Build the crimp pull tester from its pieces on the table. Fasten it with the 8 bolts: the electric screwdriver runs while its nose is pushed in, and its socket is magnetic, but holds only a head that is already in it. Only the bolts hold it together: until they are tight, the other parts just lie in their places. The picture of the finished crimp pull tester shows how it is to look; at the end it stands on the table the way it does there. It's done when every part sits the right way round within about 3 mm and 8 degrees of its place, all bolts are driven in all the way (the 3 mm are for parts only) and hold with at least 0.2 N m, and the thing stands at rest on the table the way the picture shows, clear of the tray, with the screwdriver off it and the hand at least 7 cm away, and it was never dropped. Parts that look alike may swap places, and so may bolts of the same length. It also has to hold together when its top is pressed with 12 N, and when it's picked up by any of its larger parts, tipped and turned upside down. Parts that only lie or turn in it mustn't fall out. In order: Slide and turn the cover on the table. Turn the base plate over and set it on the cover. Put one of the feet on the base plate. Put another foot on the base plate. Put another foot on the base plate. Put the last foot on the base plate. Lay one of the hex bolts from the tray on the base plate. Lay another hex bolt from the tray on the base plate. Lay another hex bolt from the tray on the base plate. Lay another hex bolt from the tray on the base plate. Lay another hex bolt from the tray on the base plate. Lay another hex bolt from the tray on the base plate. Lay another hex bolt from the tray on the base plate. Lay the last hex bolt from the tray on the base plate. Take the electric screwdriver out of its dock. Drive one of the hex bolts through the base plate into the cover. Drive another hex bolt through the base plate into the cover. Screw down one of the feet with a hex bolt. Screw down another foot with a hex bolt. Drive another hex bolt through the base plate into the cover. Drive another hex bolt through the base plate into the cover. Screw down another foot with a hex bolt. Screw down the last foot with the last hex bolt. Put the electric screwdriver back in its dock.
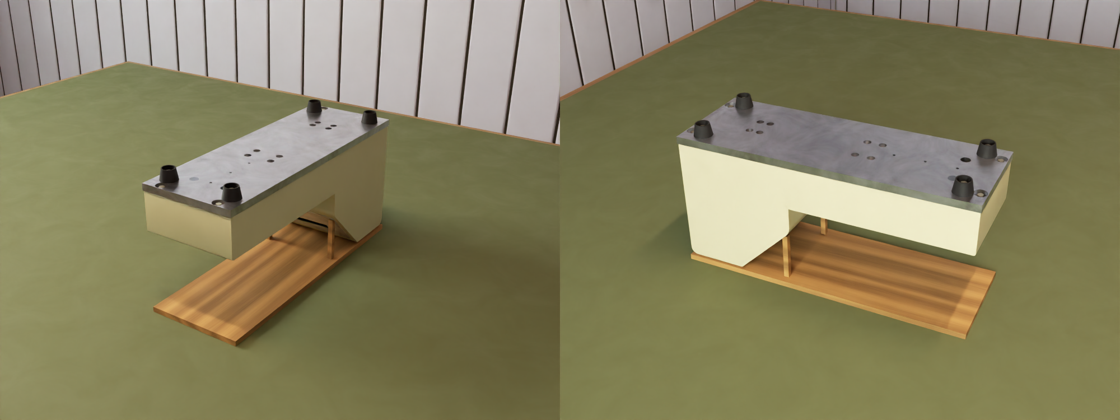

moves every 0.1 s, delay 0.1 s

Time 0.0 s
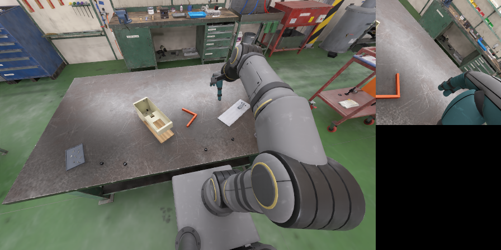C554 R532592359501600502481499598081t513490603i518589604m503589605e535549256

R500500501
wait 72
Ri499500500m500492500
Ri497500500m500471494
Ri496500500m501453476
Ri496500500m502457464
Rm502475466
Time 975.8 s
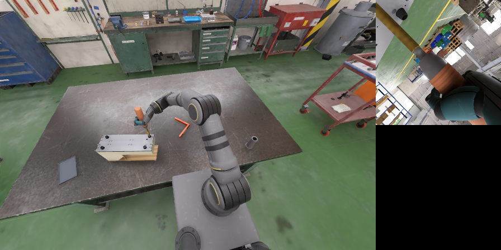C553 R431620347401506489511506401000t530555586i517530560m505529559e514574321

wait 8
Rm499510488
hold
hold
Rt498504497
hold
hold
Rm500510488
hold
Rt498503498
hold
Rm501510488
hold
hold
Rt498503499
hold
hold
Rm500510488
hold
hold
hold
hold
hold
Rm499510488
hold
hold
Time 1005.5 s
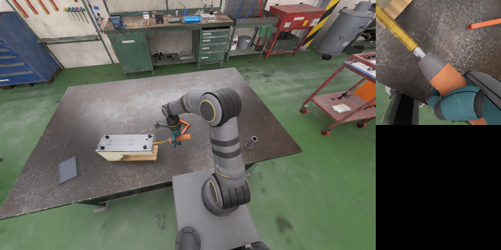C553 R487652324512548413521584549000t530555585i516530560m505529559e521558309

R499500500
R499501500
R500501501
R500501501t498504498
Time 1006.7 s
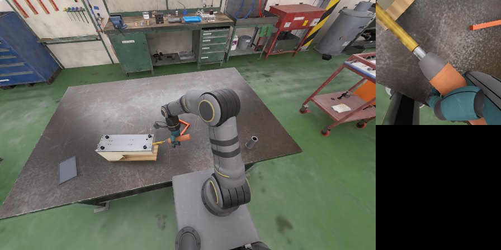C553 R486653324511548413521584549000t530555585i517530560m505529559e520559310

Rt499504498
R501502500500500502500
R502507500500500507500
R502513500500500511500
R501516501500500514500
R500518501500500515500
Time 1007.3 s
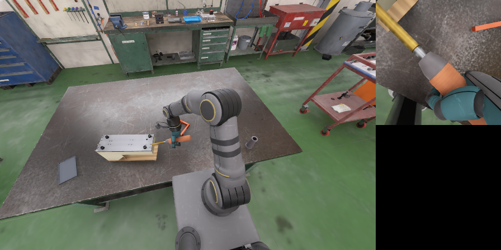C553 R486656324507548413515586549000t530555586i517530560m505529559e523559311

R500518501500500516500
R500515500501500513500
R500509500501500508500
R500504500
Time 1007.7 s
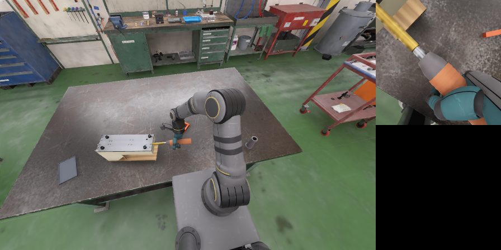C553 R486661324500548412501588548000t530555586i517530560m504529559e525561313

hold
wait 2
R499499500500500500500t498504497
hold
hold
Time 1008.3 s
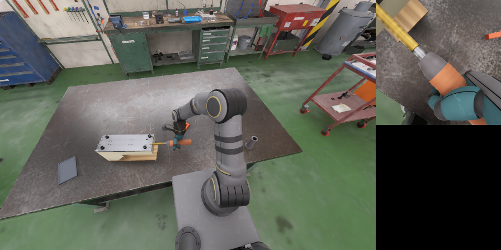C553 R486663324498549413499587549000t530555585i517530560m504529559e526561314

hold
Re493499497
hold
hold
hold
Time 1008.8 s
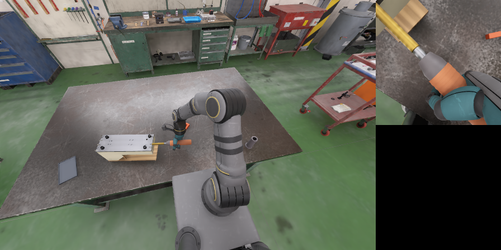C553 R486663324498548412499588548000t530555585i517530560m504529559e525561313

R500499501
hold
Rm500511489
hold
Rt498504499
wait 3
Rt498504497
Rm500510488
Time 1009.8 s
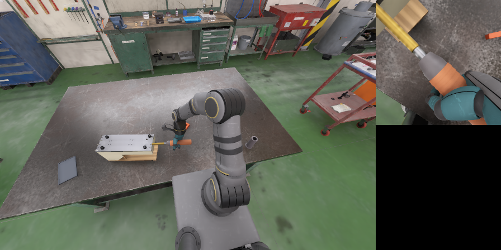C553 R486663324498548412499588548000t530555585i517530560m505529559e525561313

hold
hold
Rm501510488
hold
hold
hold
hold
hold
hold
Rm500510487
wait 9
R501495500m500510488
R504484500
R507474497498503498500
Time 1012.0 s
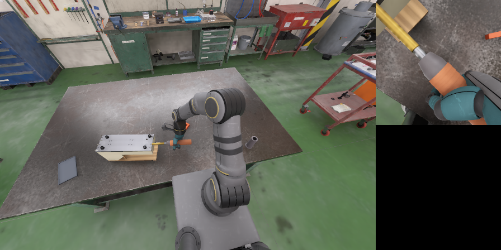C553 R486662324498548412499588548000t530555585i517530560m505529559e525561313

R507469492495508496500
R505471486491513494500
R501476482488516492500
R497480481487517491500
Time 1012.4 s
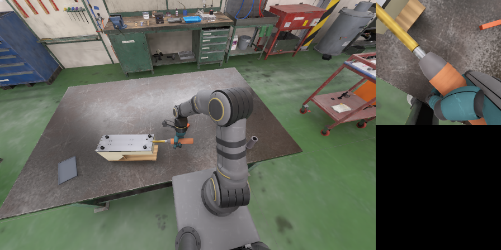C553 R487653321492543410507590543000t530555585i517530560m505529559e527556308

R495481481487517491500
R493481483487518491500i501509487
R492481485487518491500
R490481487487518491500
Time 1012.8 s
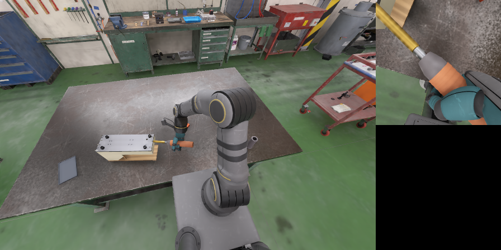C553 R485646315478532408524594526000t530555585i516530560m505529559e527554305

R490481488487518492500t499503498
R489481489487518492500
R488482490487518492500m499510488
R486481491487518491500
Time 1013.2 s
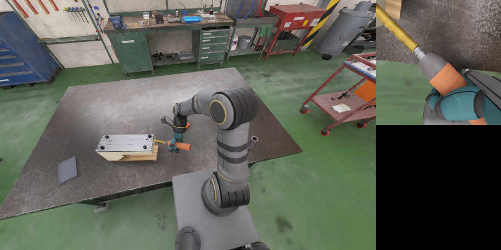C553 R480639310459520411538593504000t530555585i516530560m504529559e526553303

R485481493487518491500i502508486
R484480494486518491500
R484481497487518492500m500510488
R483483499487518492500
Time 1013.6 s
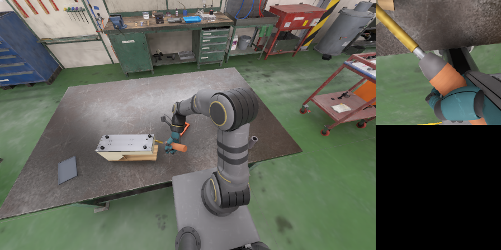C553 R475634308445513417545588484000t530555585i516530560m504529559e526553302

R483484501487518491500m501510488
R482484502487518491500
R481484503487518491500
R481484505487518492500
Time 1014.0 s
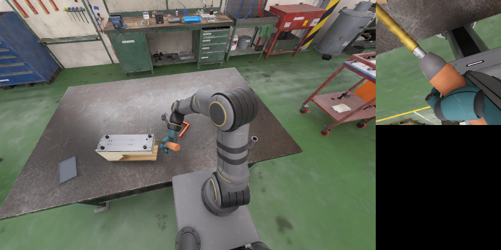C553 R467628309429508430548578460000t530555585i517530560m505529559e526553302

R481485507487518492500
R482485510487518491500
R482486511487518491500
R483487512487518491500
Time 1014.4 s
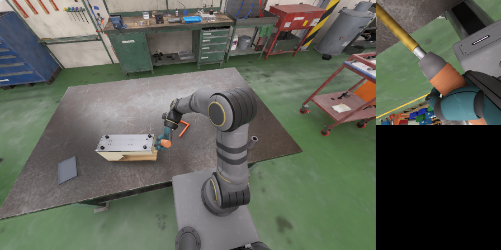C553 R461623312418506443546567442000t530555585i517530560m505529559e525553302

R483489513487518491500
R483490515487518491500
R483491517487518491500
R484492518487518491500
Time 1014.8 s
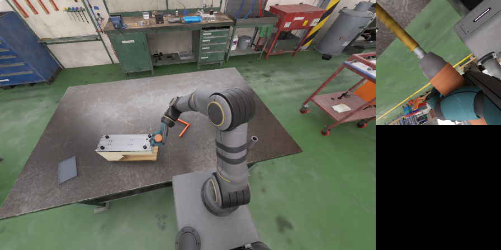C553 R455620317409508460538553424000t530555585i517530560m505529559e525553302

R485494519487518491500
R485495521487518491500t498503499
R486496522487518491500
R487496522488518492500
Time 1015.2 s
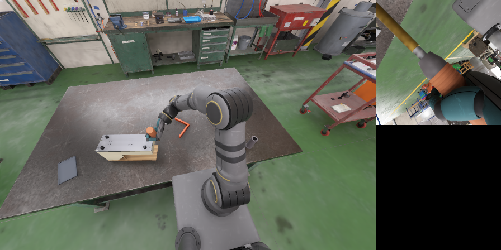C553 R449618324403514479525535410000t530555586i517530560m505529559e524554304

R491497519490515493500
R494498514493511495500
R497499508496506497500t498503498
R499499504
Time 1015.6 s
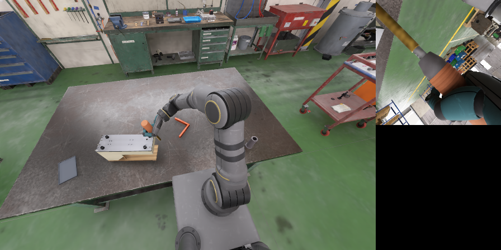C553 R446618330402518491514526404000t530555586i517530560m505529559e524555305

R501499501499501499500
hold
hold
hold
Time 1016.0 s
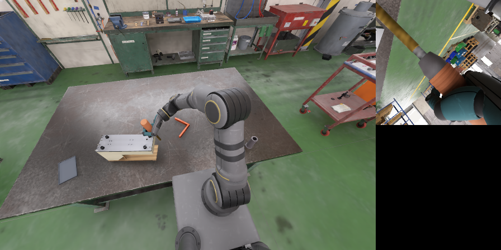C553 R446618330402519492512524404000t530555586i517530560m505529559e524555305

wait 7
Rt498504498
hold
hold
hold
hold
Rm499510488
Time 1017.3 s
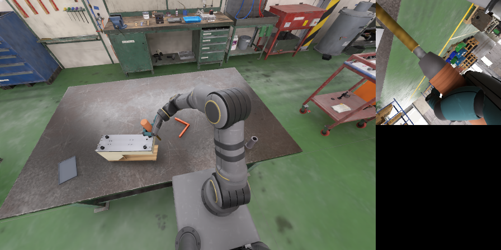C553 R446618330402519492513524404000t530555586i517530560m504529559e524555305

hold
Rt499504497
hold
Rm500510488
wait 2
Rm501510488
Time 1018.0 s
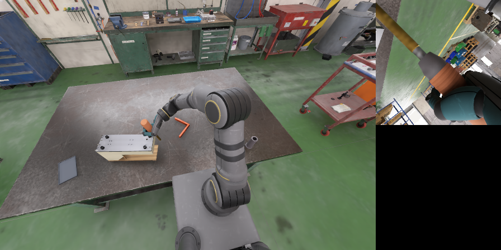C553 R446618330402519492513524404000t530555585i517530560m504529559e524555305

Rt498503498i501508485
hold
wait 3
Rt499503499i502508486
hold
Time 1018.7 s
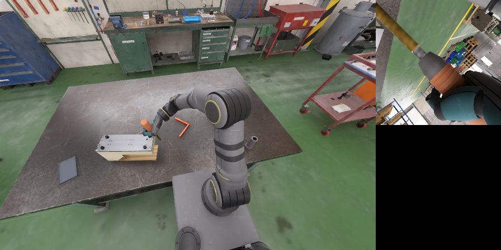C553 R446618330402519492513524404000t530555585i516530559m505529559e524555305

hold
hold
hold
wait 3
R494499498
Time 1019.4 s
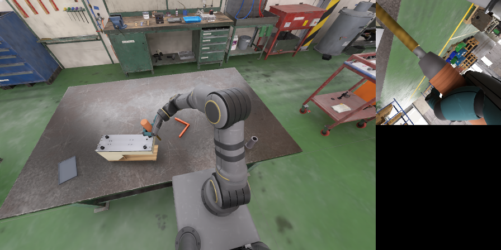C553 R446618330402519492513524404000t530555586i517530560m505529559e524555305

R485499494
R474499490
R467499487
R464499486m499510488
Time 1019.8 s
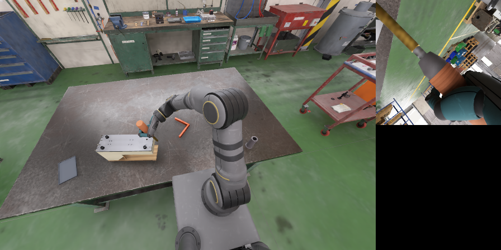C553 R440618328402519492513524404000t530555586i517530560m505529559e523555305

R462500485t498504498
R465502487
R471504488
R480504492m500510488
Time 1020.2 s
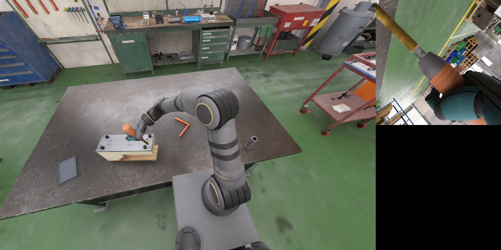C553 R428619324402519492513524404000t530555586i517530560m504529559e518557306

R490502495
hold
hold
Rm501510488
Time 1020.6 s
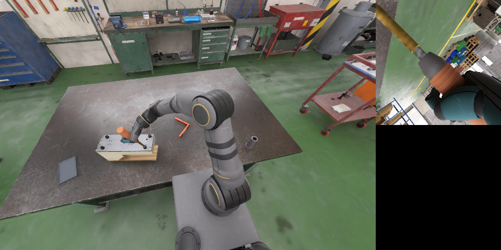C553 R424620322402519492513524404000t530555586i517530560m504529559e516558307

hold
Rt498504497
hold
hold
hold
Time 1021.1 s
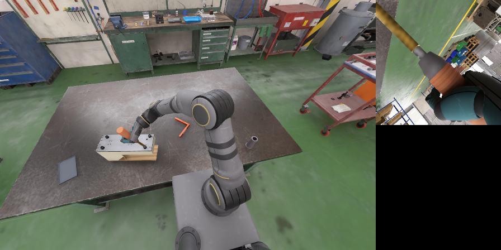C553 R424620322402519492513524404000t530555585i517530560m505529559e516558307

hold
hold
hold
Rm500510488
hold
hold
hold
Rt498503499
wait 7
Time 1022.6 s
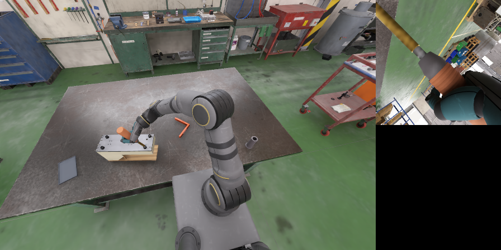C553 R424620322402519492513524404000t530555586i517530560m505529559e516558307

hold
Rm499510488
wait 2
Rm500510488
hold
Rt499504498
hold
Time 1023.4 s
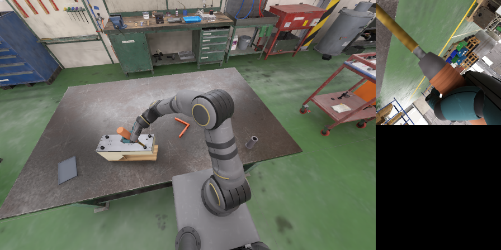C553 R424620322402519492513524404000t530555586i517530560m504529559e516558307

R501500500
R501501500t498504497
R501502500m501510488
R501502500
R501502500i501509487
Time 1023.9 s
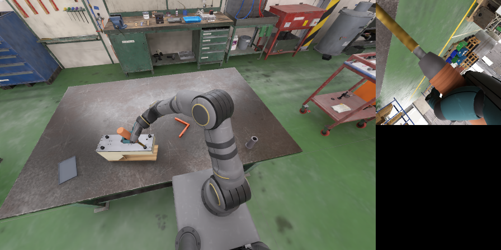C553 R424620322402519492513524404000t530555585i517530560m505529559e516558307

hold
R501501500
R501501500
R502502500
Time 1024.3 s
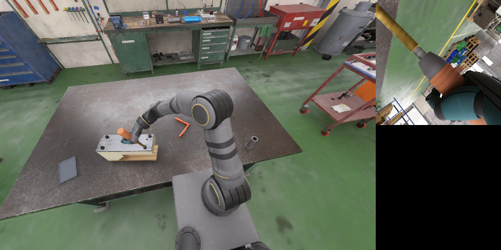C553 R424621322402519492513524404000t530555585i516530560m505529559e516559308

R502502500
R501499500m500510488
hold
R501498501
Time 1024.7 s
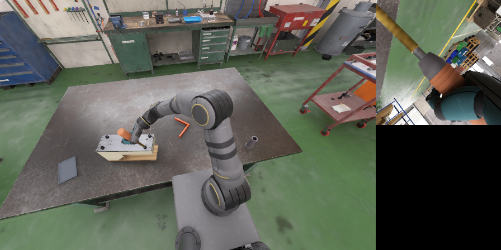C553 R424622322402519492513524404000t530555585i516530560m505529559e516559308

hold
Rt499503499i502508486
hold
hold
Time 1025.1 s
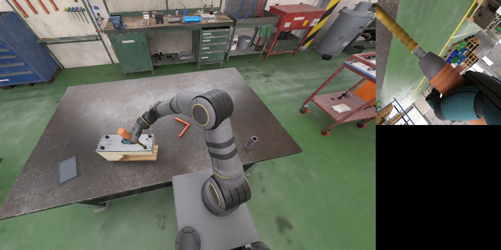C553 R424621322402519492513524404000t530555585i516530560m505529559e516559307

hold
R501500500
R501500499
R500500499
R500500499
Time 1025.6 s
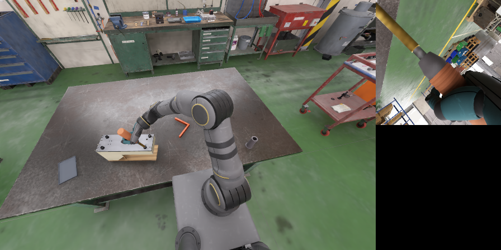C553 R424621321402519492513524404000t530555586i517530560m505529559e516559308

R500500499t498504497
hold
R501499499
R500499499499500500500
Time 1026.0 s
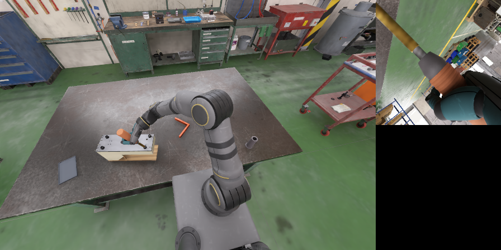C553 R424622321402519492513525404000t530555585i517530560m505529559e516559307

R500499499
R500499499
R500499499
hold
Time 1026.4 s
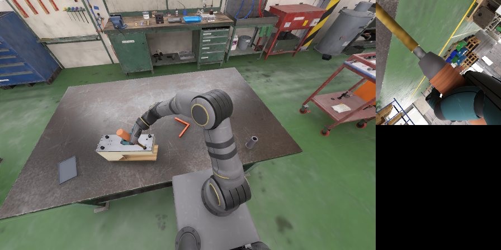C553 R423622321402519492513524404000t530555585i517530560m505529559e515559307

R500499498
hold
R500499498
R501500499t498503499
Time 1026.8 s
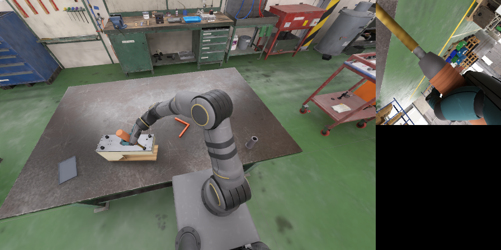C553 R423622320402519492513524404000t530555585i517530560m505529559e515559307

R501500499
R501500499
R500500499
R501499502498500500500
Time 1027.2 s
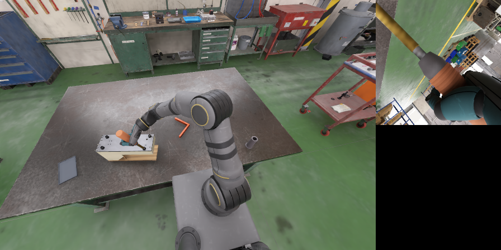C553 R423622320402519492513524404000t530555586i517530560m505529559e515559307

R504498507496500502500
R507496512493500503500
R509496514492500504500
R509496515491500504500
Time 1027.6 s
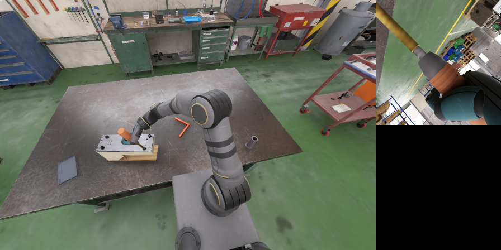C553 R424622322402516491512519403000t530555586i517530560m505529559e515560309

R509497515491500505500t499504498m499510488
R509497515491500505500
R509497515491500505500
R507497512493500503500m500510488
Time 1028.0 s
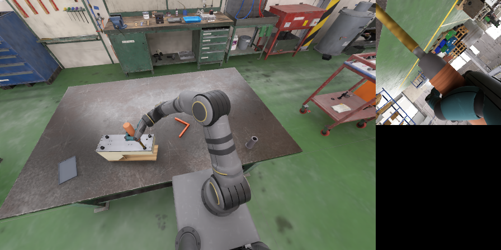C553 R426621326401510489512510401000t530555586i516530560m504529559e516563313

R505499508t498504497
hold
hold
hold
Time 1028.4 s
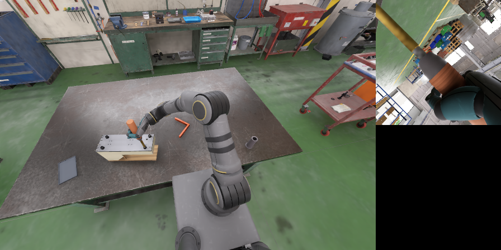C553 R428620329401507489511505401000t530555585i517530560m504529559e517566316

Rm501510488
hold
R501499500500500500500
hold
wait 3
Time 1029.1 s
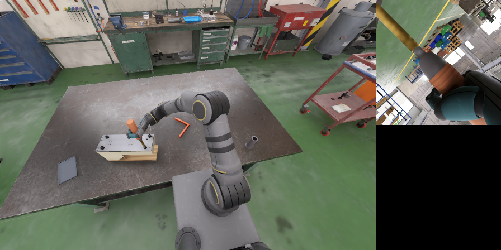C553 R428620329401507489511505401000t530555585i517530560m505529559e517566316

hold
R501500500m500510488
hold
hold
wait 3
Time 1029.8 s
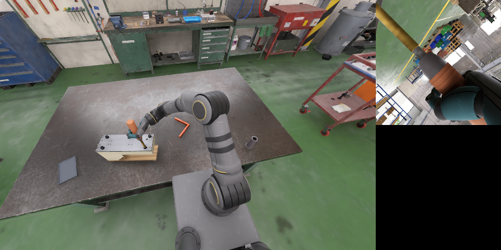C553 R428621329401507489511506401000t530555585i517530560m505529559e517566316

Rt498503499
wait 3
R502499500e504501502
R504498500
R507497499
R509497498
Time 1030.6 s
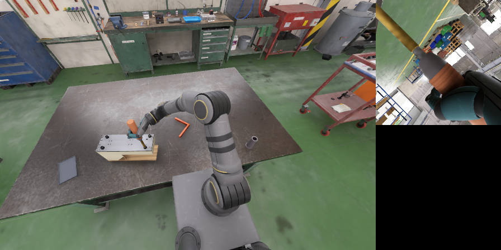C553 R428620329401507489511506401000t530555586i517530560m505529559e518566316

R509497498t499503498
R507498499
hold
hold
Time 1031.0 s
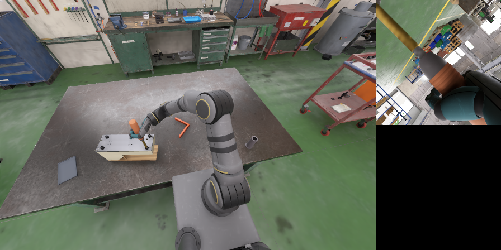C553 R431620328401507489511505401000t530555586i517530560m505529559e519564315

hold
hold
Rt498504498
hold
hold
Rt498504497
hold
Rm499510488
hold
hold
Rm500510488
hold
hold
hold
Rt498503499
Rm501510488
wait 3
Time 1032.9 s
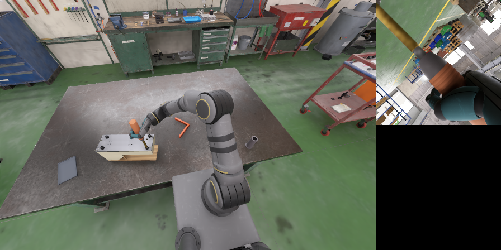C553 R431620328401507489511505401000t530555585i517530560m504529559e519564315

hold
hold
hold
Rt499503498
Rm500510488
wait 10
Rt498503498
hold
hold
Rm499510488
hold
hold
hold
Ri502508485m500510488
hold
hold
Rm501510488
R502499500
hold
R503498499
hold
Ri501508486
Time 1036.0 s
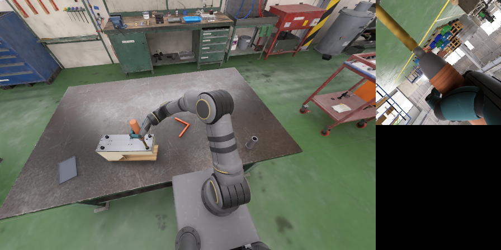C553 R431620328401507489511505401000t530555585i517530559m505529559e519564315

hold
Rt498504498
hold
hold
hold
hold
hold
Rt499504498m500510488
Ri502508486
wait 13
Rm499510488
hold
hold
hold
Rm500510488
Rt498504497
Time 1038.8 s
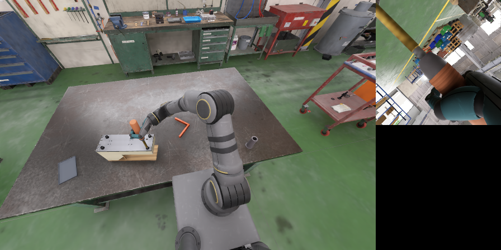C553 R431620328401507489511505401000t530555585i517530559m505529559e520564315

hold
hold
Rm501510488
Ri501509487
hold
hold
hold
Rt498504499
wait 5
Rt498504497i502508486
hold
hold
Rm500510488
hold
hold
hold
hold
R501500501
R501502501
R501503501
R501503500t499503498
